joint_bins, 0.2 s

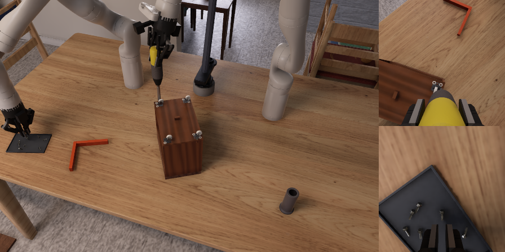R joints -20 45 11 89 -11 47 -72, 531 -567 56, 0 0 -100, -95 30 0, 8. L joints 25 17 -47 83 22 70 148, 337 -75 374, 23 -21 -95, -65 -76 1, 37. Camera 1150 309 967, -67 -22 -71, -32 95 1

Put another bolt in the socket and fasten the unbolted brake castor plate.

129 128 128 129 128 128 128 27 128 128 128 128 128 128 128 76
